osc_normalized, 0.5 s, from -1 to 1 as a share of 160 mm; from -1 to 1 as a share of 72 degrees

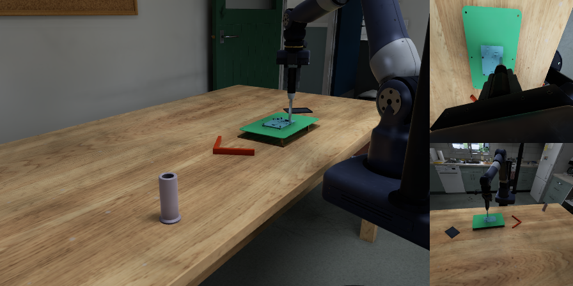R 543 -110 182, -1 0 -100, -79 -61 1, 28. Base. Camera -385 862 417, 78 -53 -33, -57 -82 -1

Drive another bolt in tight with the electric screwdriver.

[0.000, 0.000, 0.000, 0.000, 0.000, 0.000, 1.00, 0.000, 0.000, 0.000]
